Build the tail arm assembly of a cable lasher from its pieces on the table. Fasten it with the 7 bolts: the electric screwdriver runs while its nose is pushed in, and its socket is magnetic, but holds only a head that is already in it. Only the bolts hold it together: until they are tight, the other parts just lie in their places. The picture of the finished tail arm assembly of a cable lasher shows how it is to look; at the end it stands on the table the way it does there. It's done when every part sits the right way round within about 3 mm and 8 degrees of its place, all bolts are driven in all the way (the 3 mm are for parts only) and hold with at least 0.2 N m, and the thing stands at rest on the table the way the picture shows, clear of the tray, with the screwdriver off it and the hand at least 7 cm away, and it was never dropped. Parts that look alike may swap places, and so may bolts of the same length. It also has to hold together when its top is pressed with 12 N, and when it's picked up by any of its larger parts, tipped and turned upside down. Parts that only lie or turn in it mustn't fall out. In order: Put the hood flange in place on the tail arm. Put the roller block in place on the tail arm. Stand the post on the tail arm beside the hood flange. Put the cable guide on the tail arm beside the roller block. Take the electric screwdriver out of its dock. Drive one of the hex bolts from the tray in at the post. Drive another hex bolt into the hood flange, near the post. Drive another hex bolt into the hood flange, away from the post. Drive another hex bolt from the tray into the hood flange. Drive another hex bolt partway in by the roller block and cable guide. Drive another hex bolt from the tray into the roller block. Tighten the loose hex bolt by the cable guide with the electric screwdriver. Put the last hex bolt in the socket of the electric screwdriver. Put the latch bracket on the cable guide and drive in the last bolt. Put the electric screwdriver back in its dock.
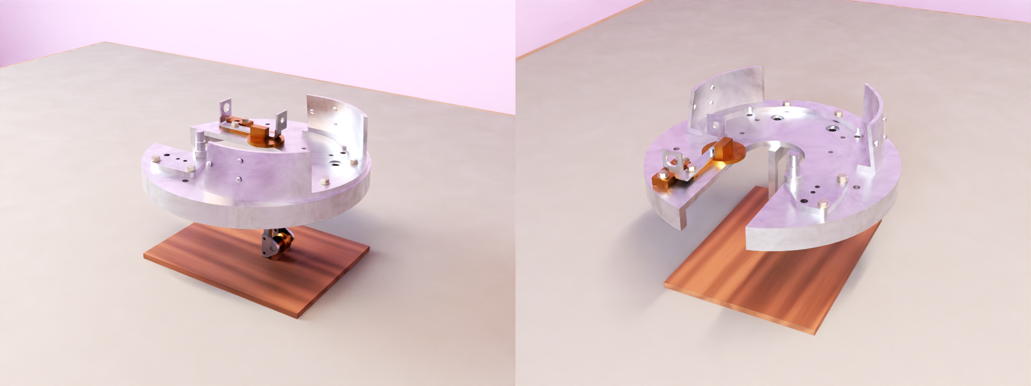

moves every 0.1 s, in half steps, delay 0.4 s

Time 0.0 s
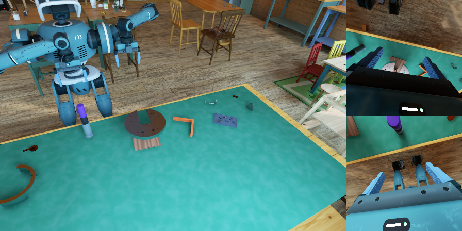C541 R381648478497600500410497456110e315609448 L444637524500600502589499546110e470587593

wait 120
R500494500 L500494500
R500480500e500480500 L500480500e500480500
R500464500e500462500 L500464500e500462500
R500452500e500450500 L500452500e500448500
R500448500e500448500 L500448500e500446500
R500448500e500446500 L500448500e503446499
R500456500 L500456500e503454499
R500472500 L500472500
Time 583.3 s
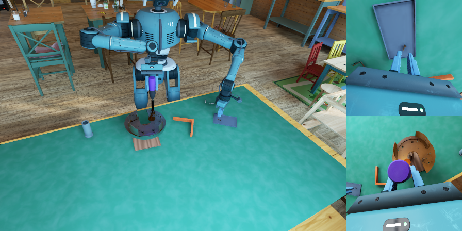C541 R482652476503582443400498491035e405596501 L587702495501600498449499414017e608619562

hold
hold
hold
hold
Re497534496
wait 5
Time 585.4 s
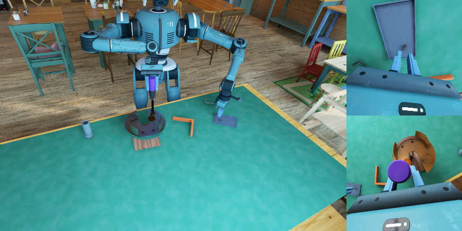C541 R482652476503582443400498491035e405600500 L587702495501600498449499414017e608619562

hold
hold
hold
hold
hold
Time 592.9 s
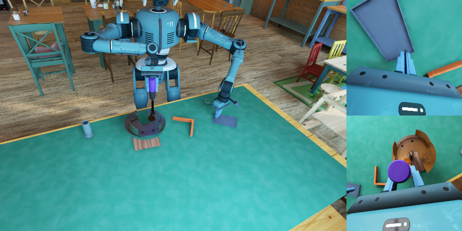C541 R482654476503582443400498491035e405601500 L582704493491599493426489433003e608621562

L434478475463550525500
L431478476460548524500
L429474475458546523500
L432472474454544521500
L435472473453542520500
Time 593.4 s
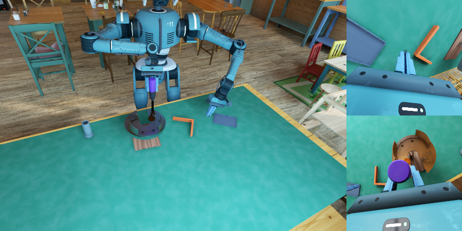C541 R482654477503582443400498491035e405601500 L565697487461590479412457479003e609623565

L437474474449540518500
L438472475446536519500
L440470476445534518500
L437470477441530516500
L436470479440526513500
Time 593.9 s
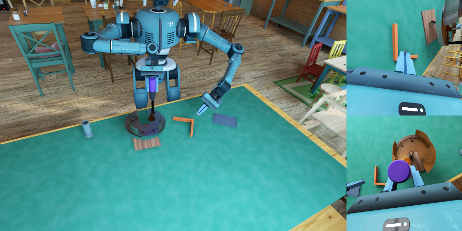C541 R482654476503582443400498491035e405601500 L547689481435568468424444534003e608630566

L436472479440524513500
L437472477440520513500
L440476476443516512500
L445482476454510509500e455546487
L447490480469506506500
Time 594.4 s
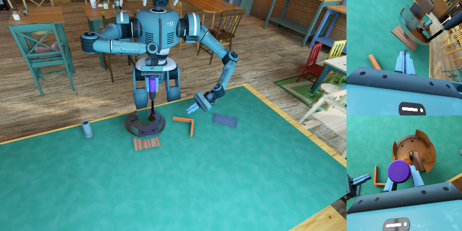C541 R482654476503582443400498491035e405601500 L531681476417539460447465577003e602643566

L455498482483502502500
L469502485
L483504489
L494502494500500500500
L498502499
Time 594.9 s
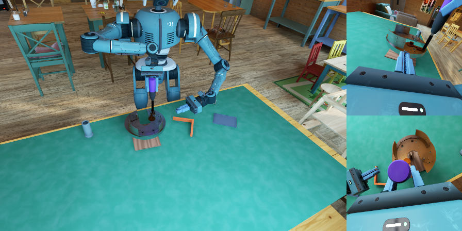C541 R482654476503582443400498491035e405601500 L516677471410516459458496591003e590656563

hold
hold
hold
hold
hold
hold
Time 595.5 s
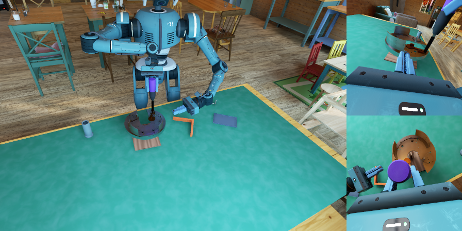C541 R482654476503582443400498491035e405601500 L513677470410515459458497591003e587658561

hold
R498506499
R500502500
R500494500
R500486500
R502480496
R505474487
R507482479
R508494473
R506500476
R502504488
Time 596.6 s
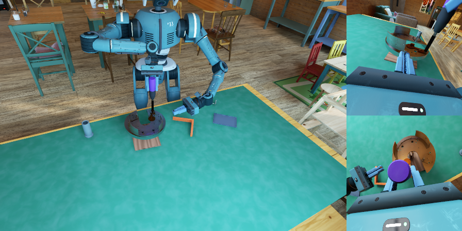C541 R482652476503583444400498491035e405600500 L513678469410515459458497591003e587658561

hold
R500502500
hold
hold
hold
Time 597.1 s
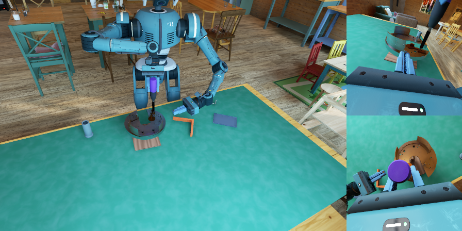C541 R483651471503583444400498491035e406600500 L513678469410515459458497591003e587658561

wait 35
R502502501
R503506499
R503508499
R500510500
R499512502
hold
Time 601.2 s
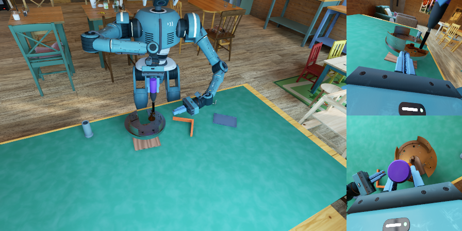C541 R483651471503583444400498491035e406600500 L513678469410515459458497591003e587658561

R500504500
R500506500
hold
R500508500
hold
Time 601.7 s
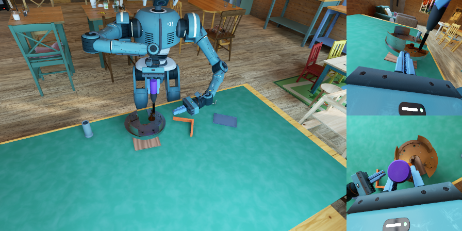C541 R484653471503582443400498491035e407601500 L513678470410515459458497591003e587658561

R500508500
hold
R500508500
hold
R500508500
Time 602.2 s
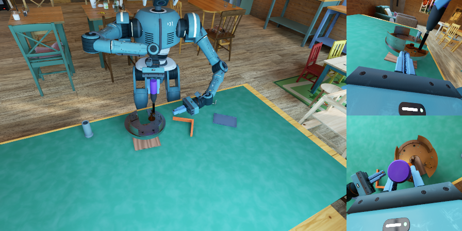C541 R484653470503582443400498491035e407601500 L513678470410515459458497591003e587658561

hold
hold
R500508500
hold
R500508500
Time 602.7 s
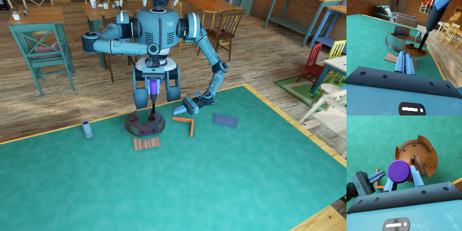C541 R484653470503582443400497491035e407601500 L513677470410515459458497591003e587658561

hold
R500508500
hold
R500508500
hold
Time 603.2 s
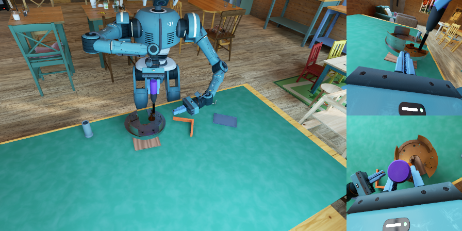C541 R484653470503582443400497491035e407601500 L513677470410515459458497591003e587658561

R500508500
hold
R500508500
hold
R500508500
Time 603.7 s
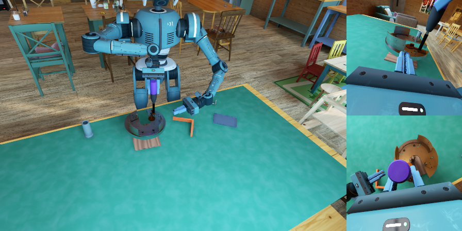C541 R484653471503582443400497491035e407601499 L513677470410515459458497591003e587658561

hold
hold
R500508500
hold
hold
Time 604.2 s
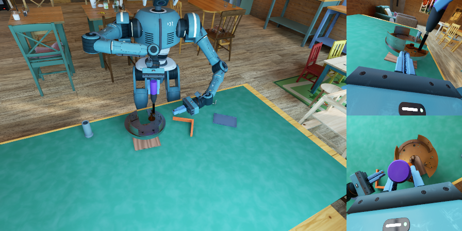C541 R484654471503582443400497491035e407601499 L513677470410515459458497591003e587658561

hold
R500508500
hold
hold
R498508499
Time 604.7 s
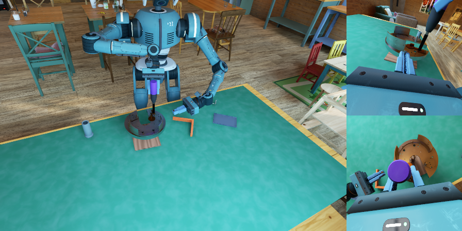C541 R484654471503582443400497491035e407602499 L513677470410515459458497591003e587658561

hold
hold
R500508500
hold
hold
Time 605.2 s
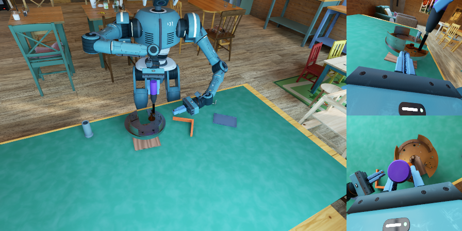C541 R484654471503582443400497491035e407602499 L513677470410515459458497591003e587658561

hold
hold
Re498526499
hold
hold
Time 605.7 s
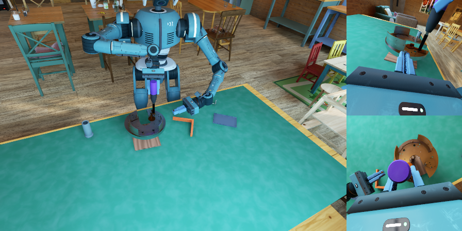C541 R484654471503582443400497491035e407602499 L513677470410515459458497591003e587658561

hold
hold
hold
hold
hold
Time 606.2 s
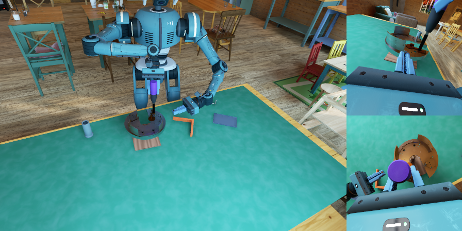C541 R484654471503582443400497491035e407604499 L513677470410515459458497591003e587657561

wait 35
R500506500
R500502500
R500490500
R501478503
R501454503
R503430504
R509428500
R522436498
R540452494
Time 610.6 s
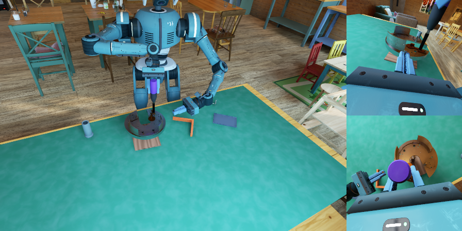C541 R484651471503583444400498491035e407604499 L513678469410515459458497591003e587657561

R556470490
R568486485
R573494483
R570498484
R565502485
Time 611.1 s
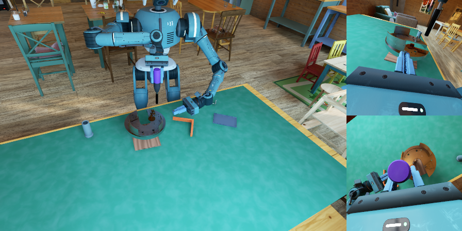C541 R490636470503583444400498491035e411595499 L513677469410515459458497591003e587657561

R553506490
R540512494
R523514496
R510514499
hold
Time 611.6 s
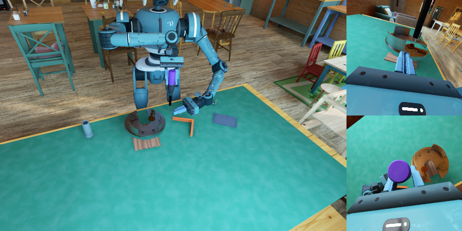C541 R508635466503583444400497492035e429594498 L513678469410515459458497591003e587657561

R499502502
hold
hold
hold
hold
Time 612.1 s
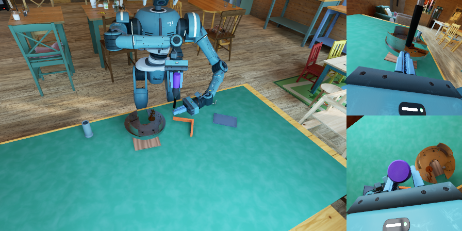C541 R512638465503583444400498491035e435596498 L513678469410515459458497591003e587657561

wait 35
R500500500
R499508497
R497514496
R495514497
R496510498 L500498500
hold
hold
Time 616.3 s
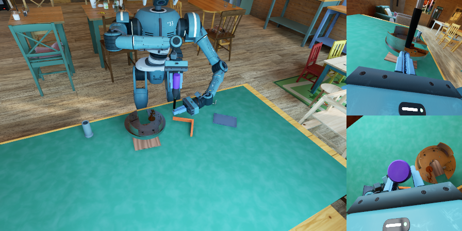C541 R512640465503583444400498491035e435596498 L513678469410515459458497591003e587657561

hold
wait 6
R499502502
R501504503
R500506500
R500506500
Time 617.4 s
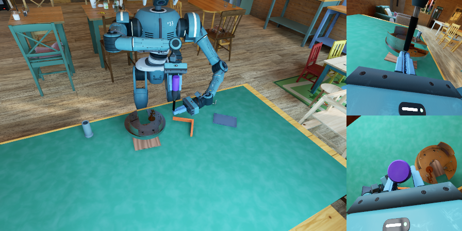C541 R511642464503583444400498491035e434597498 L513677469410515459458497591003e587657561

R501504503
R503502506
R502500505
R497500501
R494502499
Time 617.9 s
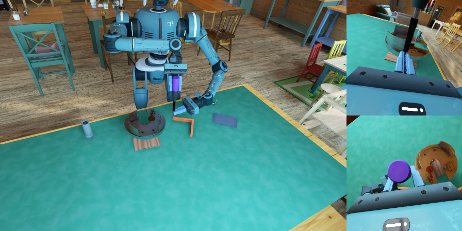C541 R511643465503583444400498491035e434598497 L513678469410516458458497591003e587657561

R492502498
R496502498
R502500501
R506500501
R506500501
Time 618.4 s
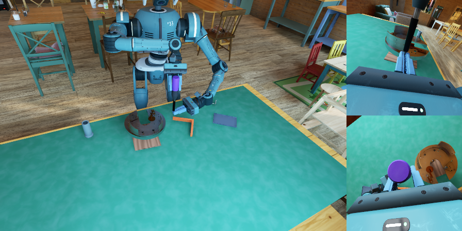C541 R511643465504582443400498491035e434598497 L513678470410516459458497591003e587657561

hold
R498500499
R495500497
R493500496
R496500498
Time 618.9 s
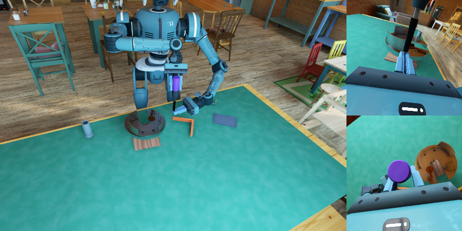C541 R512643465503582443400497492035e435597498 L513678469410515459458497591003e587657561

R502500501
R506500501
R508498502
R504498500
R498500499
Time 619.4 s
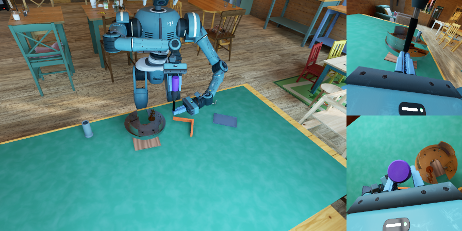C541 R511642464504583444400498491035e433598497 L513678469410515459458497591003e587657561

R496500498
R497500496
hold
hold
hold
